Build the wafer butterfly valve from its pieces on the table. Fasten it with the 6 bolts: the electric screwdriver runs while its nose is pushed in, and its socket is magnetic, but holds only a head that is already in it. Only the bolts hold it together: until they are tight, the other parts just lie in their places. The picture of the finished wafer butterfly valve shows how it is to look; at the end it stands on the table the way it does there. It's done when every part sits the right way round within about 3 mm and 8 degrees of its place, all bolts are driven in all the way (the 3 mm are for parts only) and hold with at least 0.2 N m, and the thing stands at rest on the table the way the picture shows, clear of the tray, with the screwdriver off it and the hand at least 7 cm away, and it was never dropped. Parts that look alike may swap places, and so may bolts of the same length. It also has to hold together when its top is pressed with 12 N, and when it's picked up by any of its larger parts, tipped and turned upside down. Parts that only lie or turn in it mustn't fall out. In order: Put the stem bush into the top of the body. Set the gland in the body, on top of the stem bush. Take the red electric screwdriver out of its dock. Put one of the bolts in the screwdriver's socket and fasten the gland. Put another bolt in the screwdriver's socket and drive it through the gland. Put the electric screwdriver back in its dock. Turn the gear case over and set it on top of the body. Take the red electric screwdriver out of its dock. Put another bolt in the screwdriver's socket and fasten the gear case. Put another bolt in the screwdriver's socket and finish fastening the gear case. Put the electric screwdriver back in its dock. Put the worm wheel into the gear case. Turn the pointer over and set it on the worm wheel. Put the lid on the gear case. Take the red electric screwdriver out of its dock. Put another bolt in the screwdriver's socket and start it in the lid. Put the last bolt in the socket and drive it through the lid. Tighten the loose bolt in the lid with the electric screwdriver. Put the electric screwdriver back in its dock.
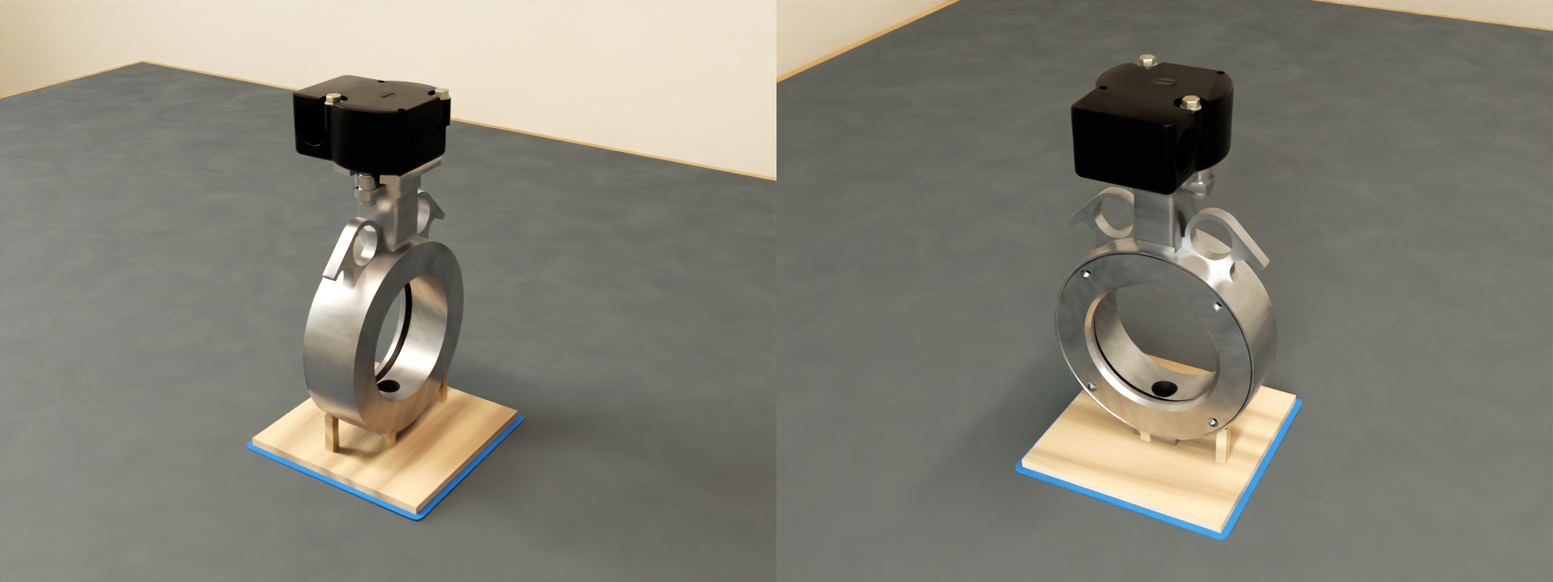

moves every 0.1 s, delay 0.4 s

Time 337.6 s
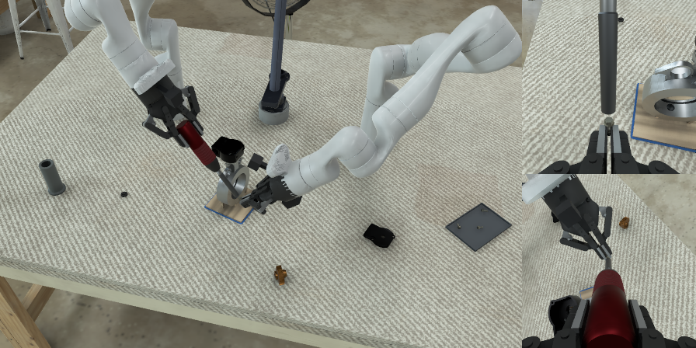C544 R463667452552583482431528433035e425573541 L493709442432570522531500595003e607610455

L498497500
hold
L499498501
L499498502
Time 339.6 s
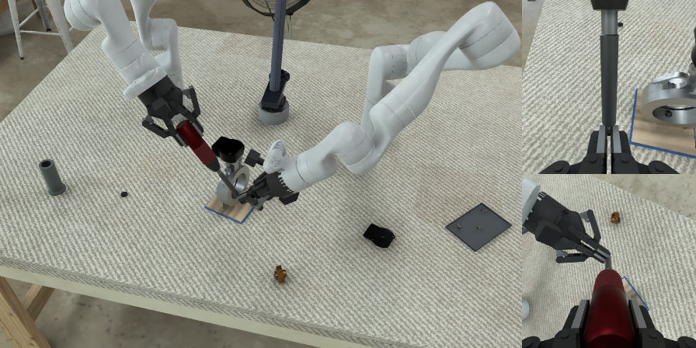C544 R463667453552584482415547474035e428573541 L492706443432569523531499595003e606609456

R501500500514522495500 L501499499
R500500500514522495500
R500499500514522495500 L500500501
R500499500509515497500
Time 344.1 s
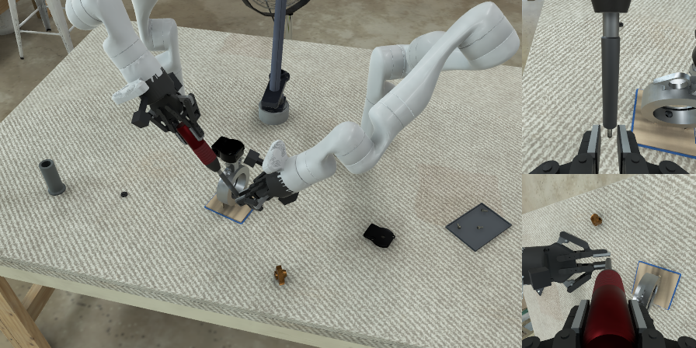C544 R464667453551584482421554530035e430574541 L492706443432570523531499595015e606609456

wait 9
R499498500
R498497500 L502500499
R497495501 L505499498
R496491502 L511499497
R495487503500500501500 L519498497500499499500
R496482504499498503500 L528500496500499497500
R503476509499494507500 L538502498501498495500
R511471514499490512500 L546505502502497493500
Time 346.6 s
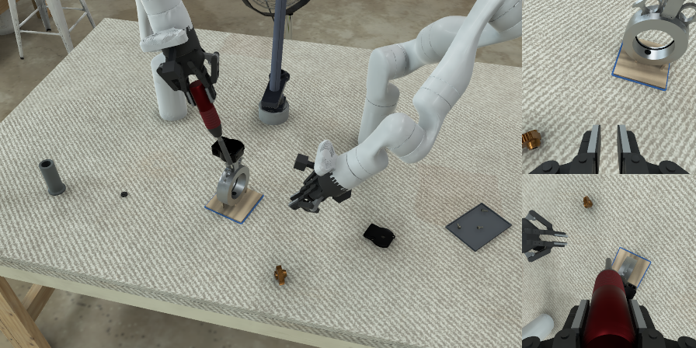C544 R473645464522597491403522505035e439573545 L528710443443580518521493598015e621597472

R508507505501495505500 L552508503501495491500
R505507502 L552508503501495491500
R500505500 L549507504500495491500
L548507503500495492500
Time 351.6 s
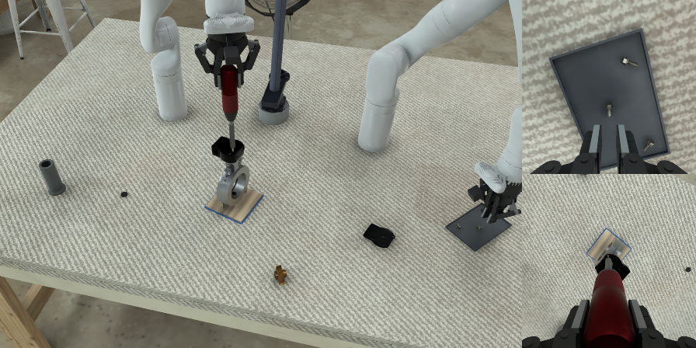C544 R484643470500600498401500484035e449576539 L648732452500600500470500595013e637588497

R500511499
R501506499
R501502499
hold
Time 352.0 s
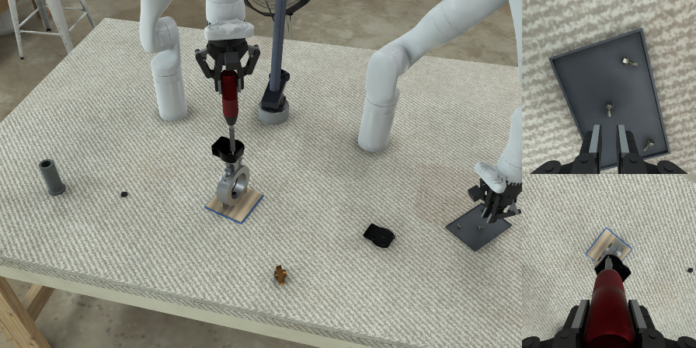C544 R484648470500600498401500483035e448576540 L648732452500600500470500595013e637588497

hold
hold
hold
hold
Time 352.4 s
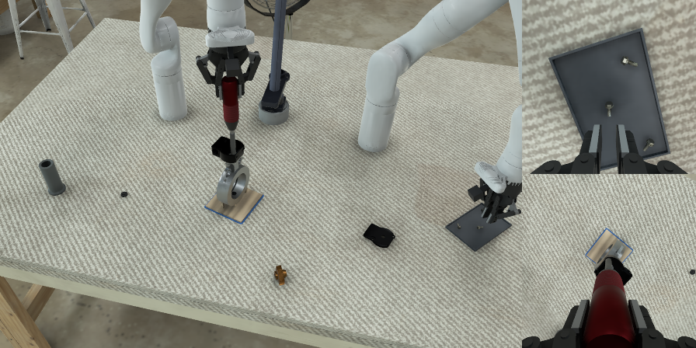C544 R484650470500600498401500484035e448576540 L648732452500600500470500595013e637588497

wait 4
R500500501
R499502501
R499502501
R500501500
R500501500
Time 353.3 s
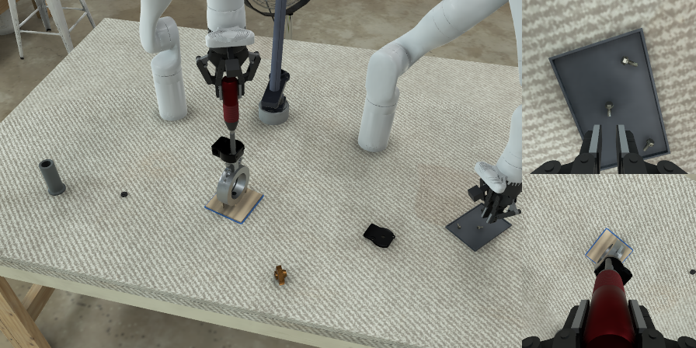C544 R484650470500600498401500484035e448576540 L648732452500600500470500595013e637588497

R500502500
R500503500
R500502500
R500502500
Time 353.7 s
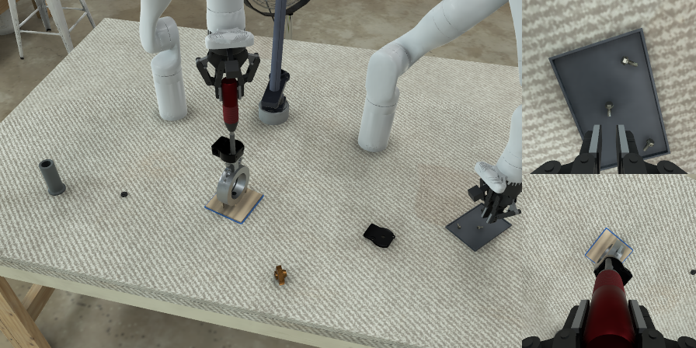C544 R484651470500600498401500484035e448575541 L648732452500600500470500595013e637588497

R500502500
R500503500
hold
hold
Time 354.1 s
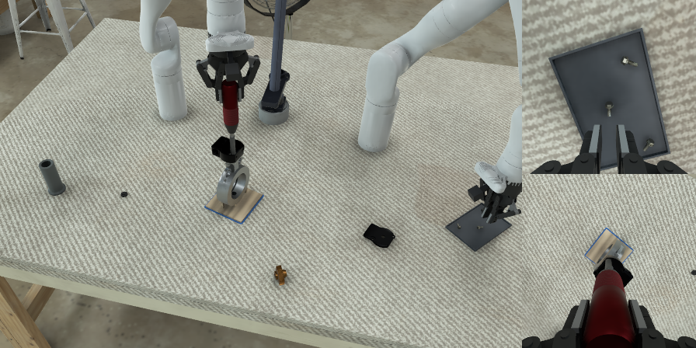C544 R484653470500600498401500484035e448575541 L648732452500600500470500595013e637588497

R500503500
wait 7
R500504500
R500505500
R500506500
R500506500
hold
R500506499
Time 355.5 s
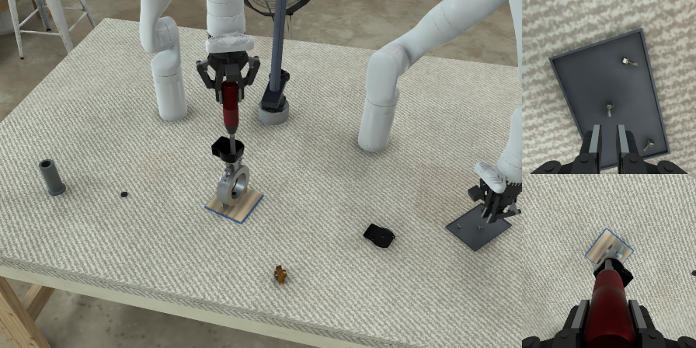C544 R484653470500600498401500484035e448575541 L648732452500600500470500595013e637588497

hold
R500506500
R500506500
hold
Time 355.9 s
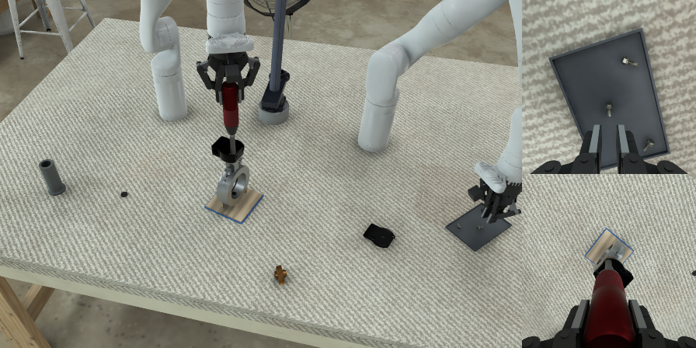C544 R484653470500600498401500484035e448575541 L648732452500600500470500595013e637588497

hold
R500507500
hold
hold
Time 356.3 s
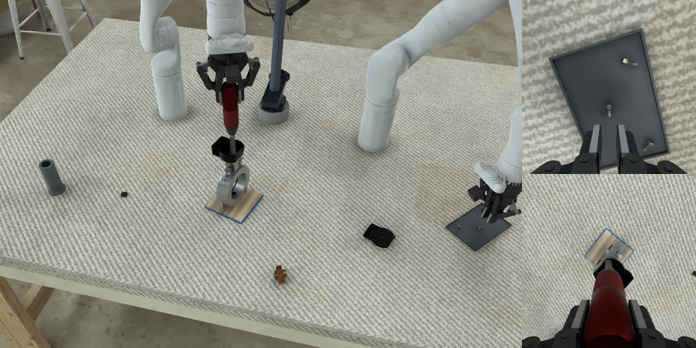C544 R484654470500600498401500483035e448575541 L648732452500600500470500595013e637588497

hold
hold
hold
R500506500
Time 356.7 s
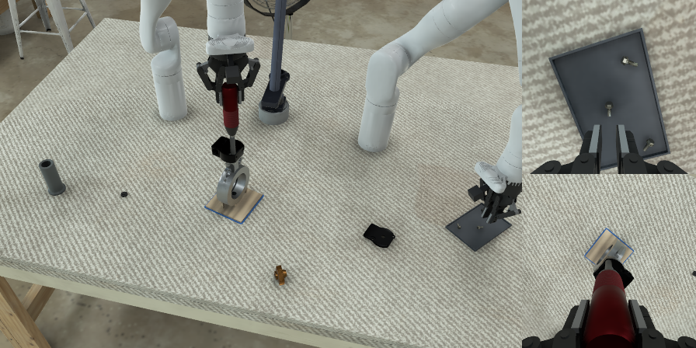C544 R484654470500600498401500483035e448575541 L648732452500600500470500595013e637588497

hold
R500507500
hold
hold
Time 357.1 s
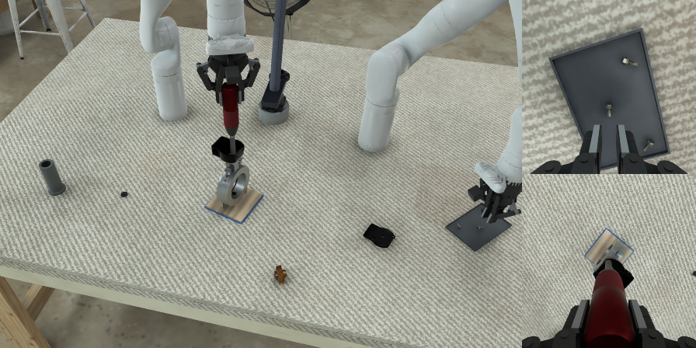C544 R484654470500600498401500483035e448575541 L648732452500600500470500595013e637588497

hold
hold
R500507500
hold
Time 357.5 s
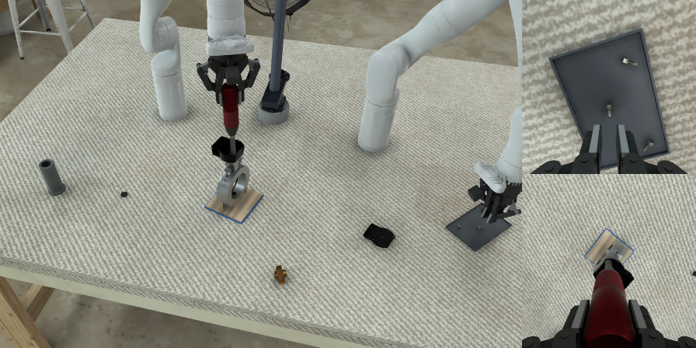C544 R484654470500600498401500483035e448575541 L648732452500600500470500595013e637588497

hold
hold
hold
hold
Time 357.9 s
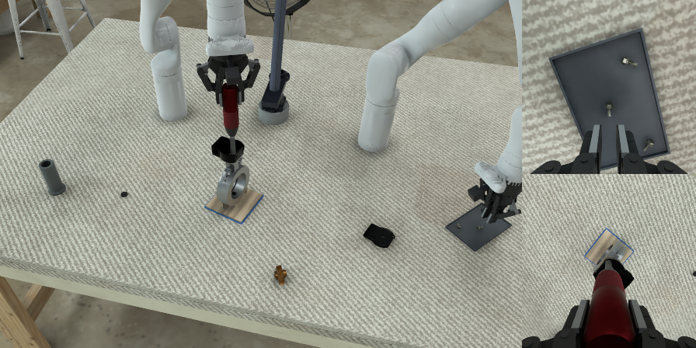C544 R484655470500600498401500483035e448575541 L648732452500600500470500595013e637588497

R500507500
hold
hold
hold
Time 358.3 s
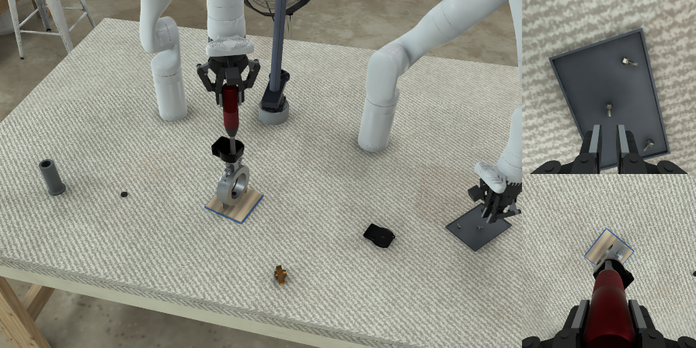C544 R484655470500600498402499483035e448575541 L648732452500600500470500595013e637588497

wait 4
Re488501491
hold
hold
hold
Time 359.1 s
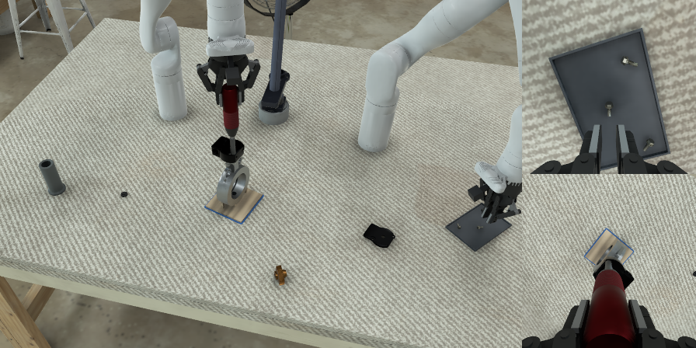C544 R484655470500600498401500483035e448575541 L648732452500600500470500595013e637588497

hold
hold
hold
hold
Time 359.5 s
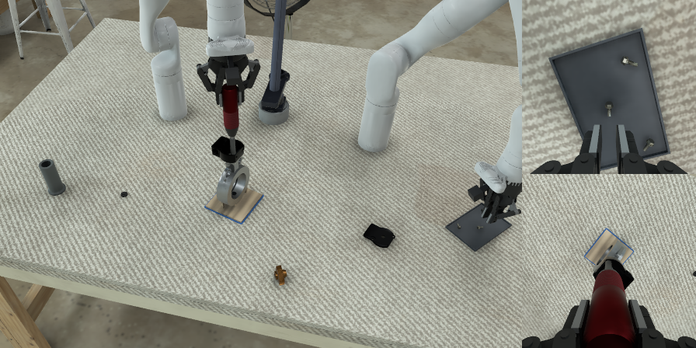C544 R484655470500600498401500484035e445576539 L648732452500600500470500595013e637588497

hold
hold
hold
hold
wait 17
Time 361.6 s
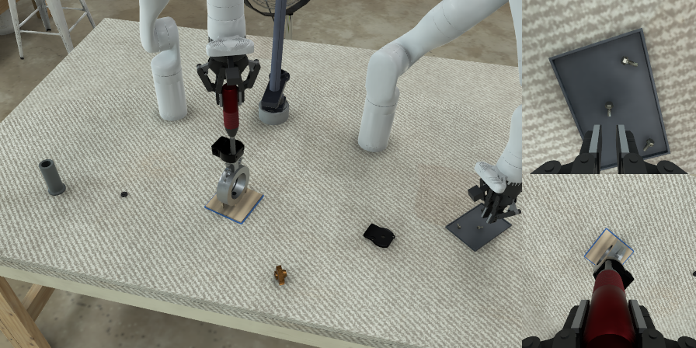C544 R484655470500600498401500484035e445576539 L648732452500600500470500595013e637588497

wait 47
R500506500 L500501500
R500504500 L500504500
R500501500 L499508500
R500496500 L498513500500499500500
R500492500 L499516500
R500488500 L499515500
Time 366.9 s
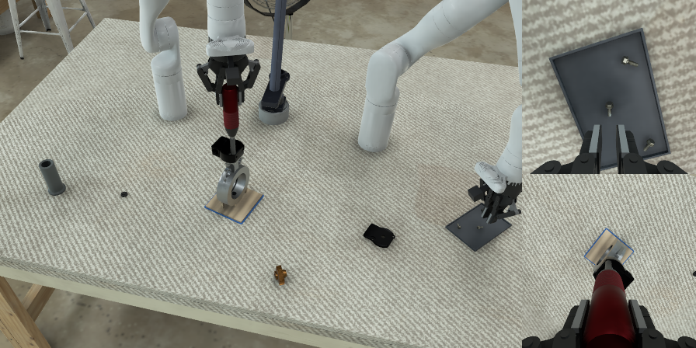C544 R484655470500600498401500484035e445576539 L648733452500600500470500595013e637589496

R500483500 L499510500
R500485500 L500506500
R500488500
R500492500
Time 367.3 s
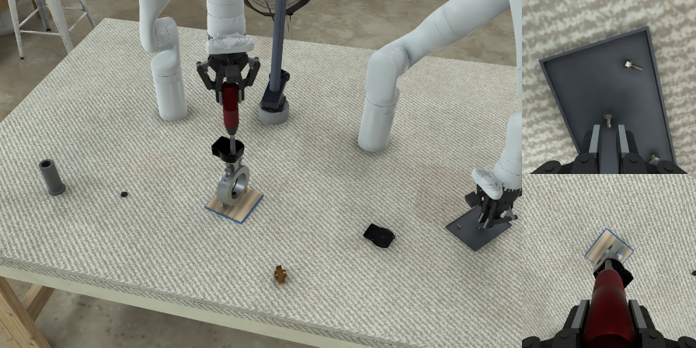C544 R484652470500600498401500484035e445576539 L648739452500600500469500595013e639592492

R500495500
hold
hold
hold
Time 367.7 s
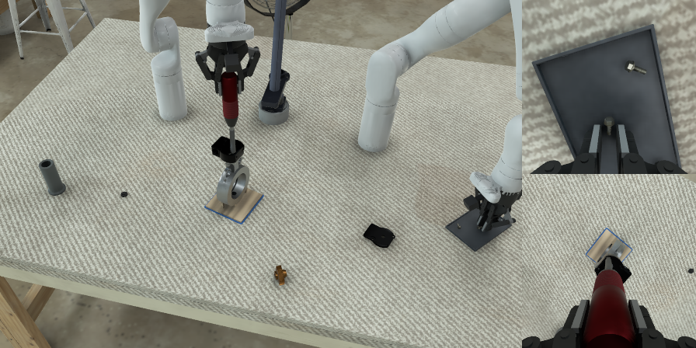C544 R484647470500600498401500484035e445576538 L648740452500600500469500595013e639593491

hold
hold
hold
hold
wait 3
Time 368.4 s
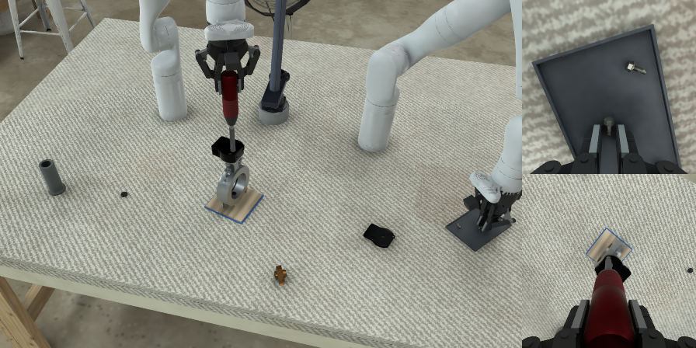C544 R484646470500600498401500484035e445576538 L648740452500600500469500595013e639593491

L500501500500500500495
hold
L500501500500500500495
hold
L500501500500500500495
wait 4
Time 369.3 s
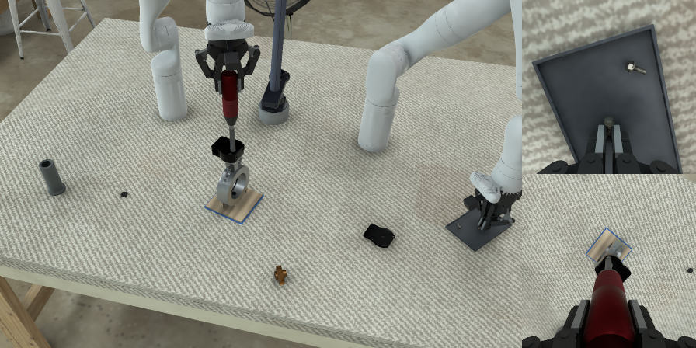C544 R484646470500600498401500484035e445576538 L648740452500600500469500595005e639593491

hold
hold
hold
hold
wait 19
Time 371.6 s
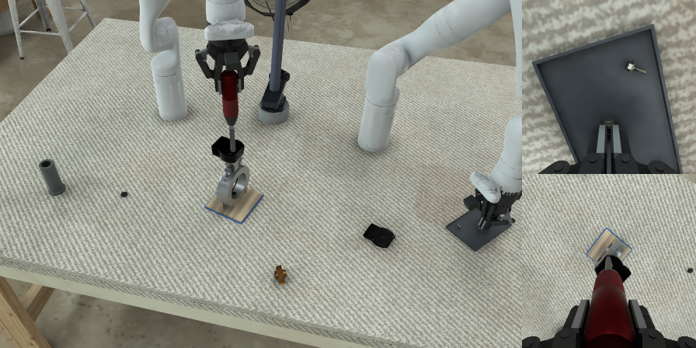C544 R484646470500600498401500484035e445576538 L648740452500600500469500595003e639593492

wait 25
R500498500 L500500500
R500497500 L499499500
R501493500500499500500 L499495500
R501490501499498499500 L499490500
R505490503498493497500 L496484500501501501500
R508492503495488495500 L490481500501502502500
R511499504493484494500 L476482501503505504500
R513504505492482493500 L463485502505508506500
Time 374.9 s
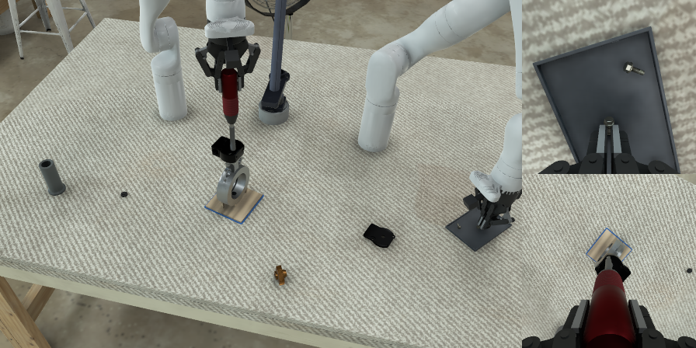C544 R484644470500600498402500482035e445576538 L647738452500600500469500595003e638591493

R515508505491479493500 L452487502506511509500
R516509506489477493500 L446488501506512511500
R516511506487477493500 L445489502506512511500
R516512506487478493500 L446490502506512511500
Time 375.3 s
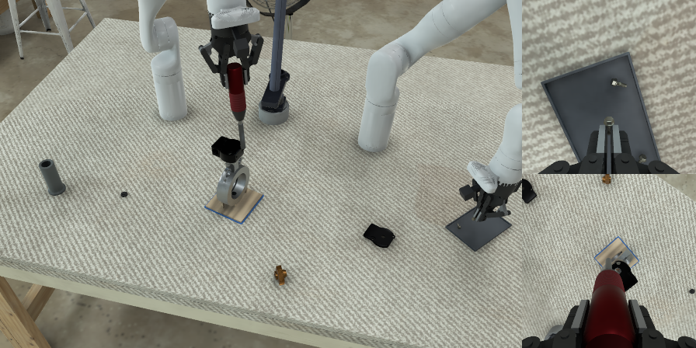C544 R489644472510599490408505461035e440573546 L638731452495600504476495597003e635588496

R515512505488480495500 L447490503505512512500
R513512504489483496500 L447490503505511512500
R511513502492488497500 L447490503504511512500
R508513499495493498500 L447490502504511512500
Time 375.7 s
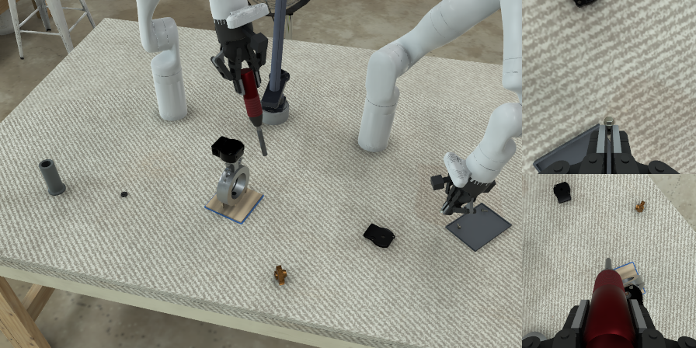C544 R495649474523595480424505435035e435570554 L618726453484598513493485599003e634588494

R506510498 L448491503504511512500
R504508498499499499500 L448491503503510513500
R502505499 L448491503502510513500
R501502499 L449490502502510513500
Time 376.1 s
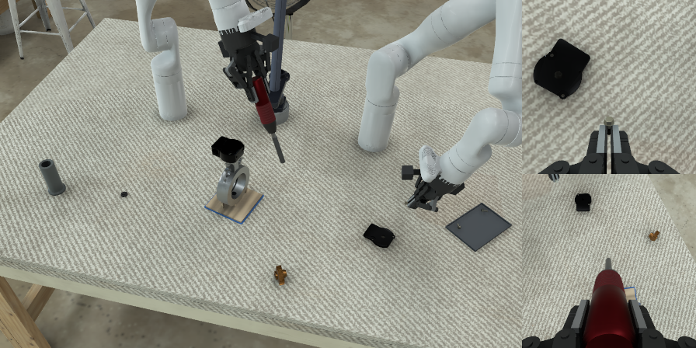C544 R501655474533590473441497419035e432569560 L592721454470592524515479597003e634591488

L448490502502510513500
L449490502502509514500
L446489503502509515500
L444488502501509515500
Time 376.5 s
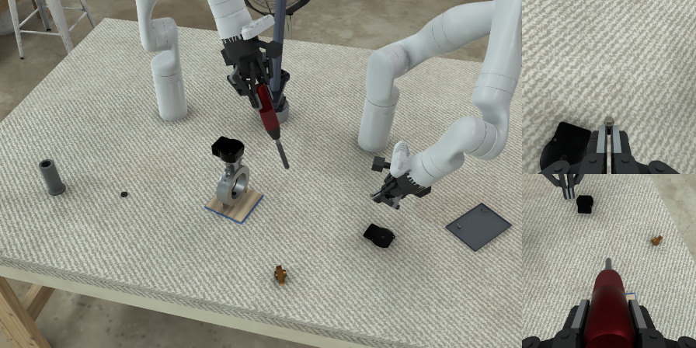C544 R502658474534590473442497419035e432569559 L570717455458584533534480592003e634597480

L444488503501509515500
L448488502500508515500
L454489502500507513500e491520479
L460488502500505511500
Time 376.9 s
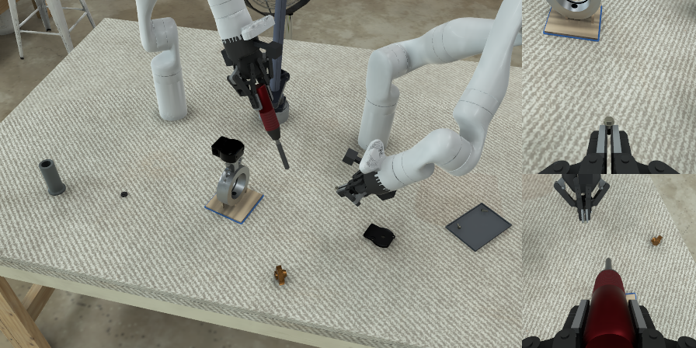C544 R502658474534590473442497419035e432569559 L546713456447574542550487586003e633606469

L472489503500503508500
L485491502500501504500
L494493502
L498496501
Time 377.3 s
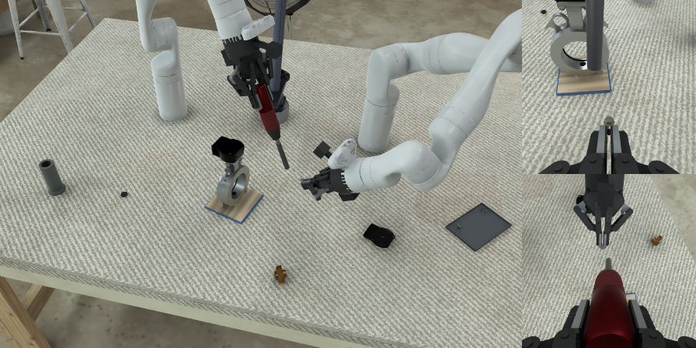C544 R502658474534590473442497419035e432569559 L526707458439563549561497579003e628615459

L500498500
L501499500
hold
hold
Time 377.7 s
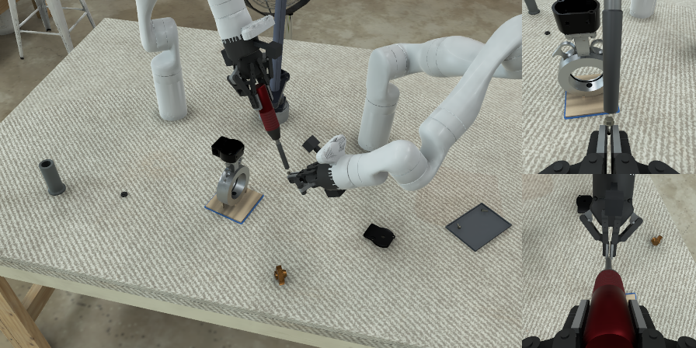C544 R502658474534590473442497419035e432569559 L522704458438561549562499579003e627615458

hold
hold
hold
hold
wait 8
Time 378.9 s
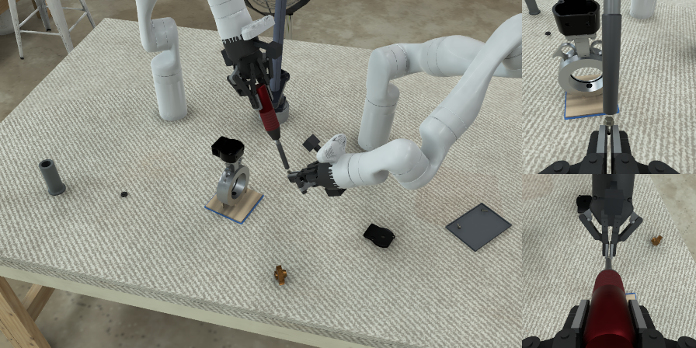C544 R502658474534590473442497419035e432569559 L522704458438561549562499579003e627615458

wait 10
L499499501500500501500
L499498502
L499497502
L498496502500500501500
L498496502
L499497501
hold
hold
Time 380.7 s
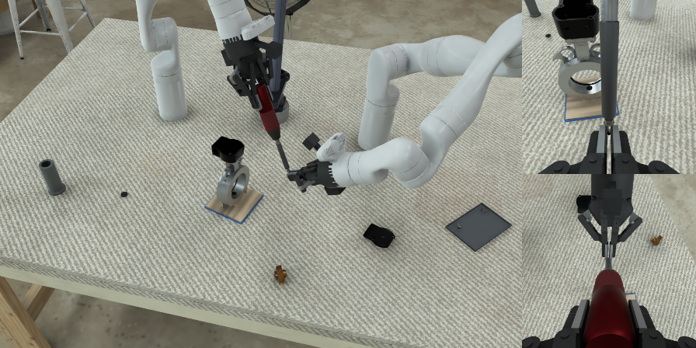C544 R502658474534590473442497419035e432569559 L521703459437560549561500579003e628615459

L500499502
hold
L499500501
L497500500
L497500499
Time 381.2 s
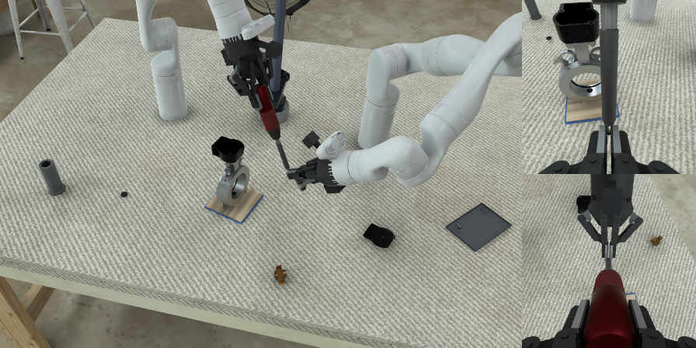C544 R502658474534590473442497419035e432569559 L521702459437560549561500579003e628615459

R501500500500502499500 L499499498
R502500500502506497500 L501498498
R501500500504512496500 L502498499
R501500500506517494500 L502498501
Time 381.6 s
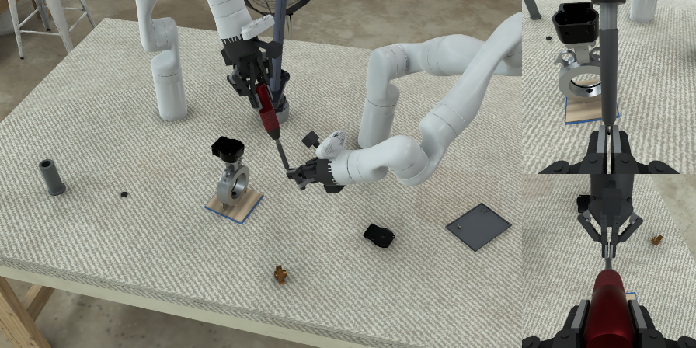C544 R502658474533590473442497419035e433569559 L521702460437560549562500579003e628615459

R500500501508521493500 L500499502
R500500500509524493500e508500503 L498499502
R501500500509526493500
R501501500509526492500e511500506 L498499500
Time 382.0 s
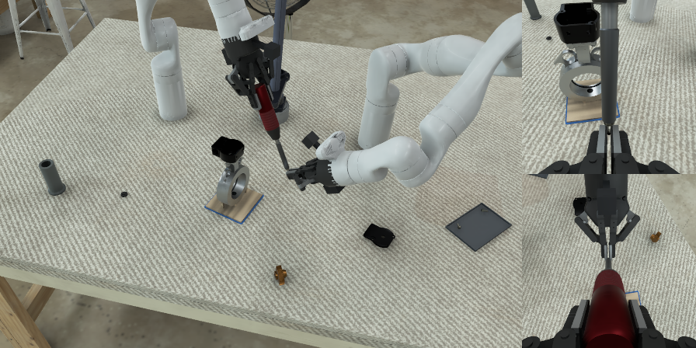C544 R502658474534590472432503427035e433569559 L521702459437560549562500579003e628615459

R501500499509525492500
R501500500509525492500e512500505 L499499500
R502501500508524493500
R501500500508524493500 L500499500
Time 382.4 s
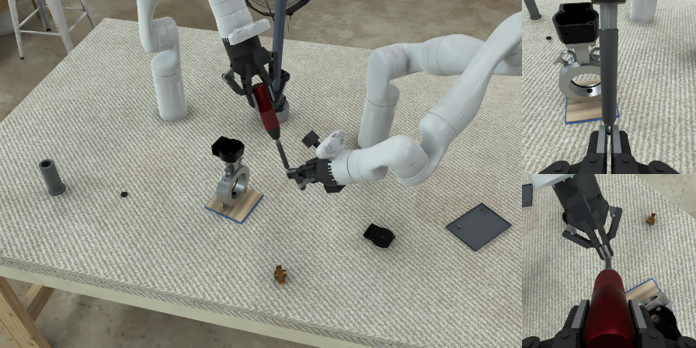C544 R502658474533590472412519457035e436569561 L521702459437560549562500579003e628614459

R501499500508524493500 L501499500
R500499500508524492500
R500499500508521493500
R500499500503508497500
